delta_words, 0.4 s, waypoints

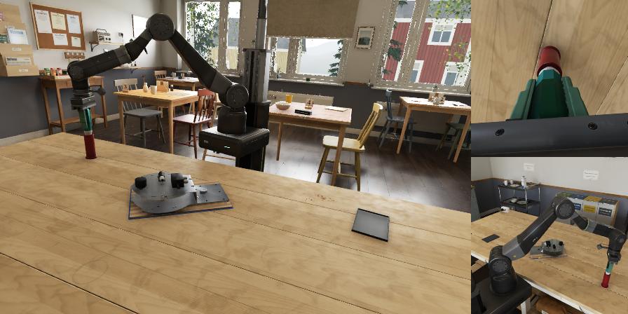R -623 316 1194, 2 100 1, -1 1 -100, 31. Base. Camera 1227, 2 34 94, 100 -5 0

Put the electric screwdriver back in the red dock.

R left 1 near 1 tipaway 0 open 21 B500500500
